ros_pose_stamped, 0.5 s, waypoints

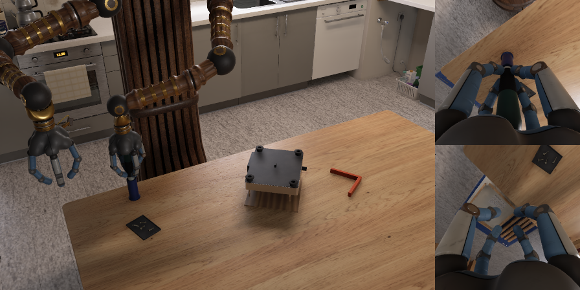R 597 -590 1056, 0 0 -100, 100 -1 0, 46, tips 0 -33 179, 33 0 179, 0 33 179, -32 0 178. L 427 -331 890, 0 1 -100, -24 97 1, 26, tips 0 23 178, 23 0 178, 0 -23 179, -23 0 178. Base. Camera 1850 -609 1832, -78 36 -51, 44 90 -4
right_pose: {position: {x: 0.5965, y: -0.5899, z: 1.0560}, orientation: {x: -0.712, y: -0.703, z: -0.001, w: 0.001}}
right_gripper: {position: 0.0459}
right_thumb: {thumb_x: 0.0000, thumb_y: -0.0329, thumb_z: 0.1786}
right_index: {index_x: 0.0327, index_y: 0.0003, index_z: 0.1791}
right_middle: {middle_x: -0.0001, middle_y: 0.0326, middle_z: 0.1785}
right_ring: {ring_x: -0.0324, ring_y: 0.0001, ring_z: 0.1784}
left_pose: {position: {x: 0.4274, y: -0.3310, z: 0.8897}, orientation: {x: -0.123, y: 0.992, z: 0.004, w: 0.000}}
left_gripper: {position: 0.0265}
left_thumb: {thumb_x: 0.0000, thumb_y: 0.0228, thumb_z: 0.1780}
left_index: {index_x: 0.0233, index_y: 0.0002, index_z: 0.1778}
left_middle: {middle_x: -0.0004, middle_y: -0.0233, middle_z: 0.1786}
left_ring: {ring_x: -0.0228, ring_y: 0.0002, ring_z: 0.1783}
base: {forward: 0.0000, left: 0.0000, turn_left: 0.000}

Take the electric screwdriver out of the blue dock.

right_pose: {position: {x: 0.5965, y: -0.5899, z: 1.0561}, orientation: {x: -0.712, y: -0.703, z: -0.001, w: 0.001}}
right_gripper: {position: 0.0456}
right_thumb: {thumb_x: 0.0000, thumb_y: -0.0331, thumb_z: 0.1784}
right_index: {index_x: 0.0326, index_y: 0.0004, index_z: 0.1792}
right_middle: {middle_x: -0.0001, middle_y: 0.0328, middle_z: 0.1785}
right_ring: {ring_x: -0.0323, ring_y: 0.0001, ring_z: 0.1785}
left_pose: {position: {x: 0.4273, y: -0.3306, z: 0.9137}, orientation: {x: -0.123, y: 0.992, z: 0.004, w: 0.000}}
left_gripper: {position: 0.0115}
left_thumb: {thumb_x: 0.0000, thumb_y: 0.0066, thumb_z: 0.1684}
left_index: {index_x: -0.0012, index_y: 0.0001, index_z: 0.1631}
left_middle: {middle_x: -0.0003, middle_y: 0.0031, middle_z: 0.1627}
left_ring: {ring_x: 0.0026, ring_y: 0.0000, ring_z: 0.1625}
base: {forward: 0.0000, left: -0.0001, turn_left: 0.000}
